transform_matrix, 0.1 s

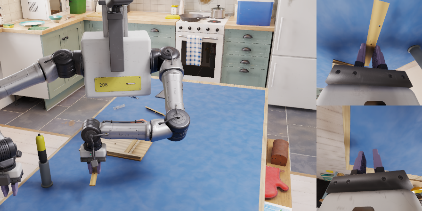R 483 -411 82, 0 0 -100, -3 100 0, 21. L 403 -109 97, -4 1 -100, -9 -100 0, 20. Base. Camera 1559 -9 877, -91 12 -41, 13 99 0
right matrix: -1.000 -0.026 -0.003 0.483 -0.026 1.000 -0.001 -0.411 0.003 -0.001 -1.000 0.082; gripper: 0.021
left matrix: 0.995 -0.094 -0.038 0.403 -0.094 -0.996 0.007 -0.109 -0.039 -0.004 -0.999 0.097; gripper: 0.020
base: 0.000 0.000 0.000

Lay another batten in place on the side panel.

right matrix: -1.000 -0.026 -0.005 0.480 -0.026 1.000 0.001 -0.410 0.005 0.001 -1.000 0.080
left matrix: 0.995 -0.094 -0.039 0.400 -0.094 -0.996 0.009 -0.108 -0.040 -0.005 -0.999 0.096; gripper: 0.000
base: -0.027 0.012 -0.035
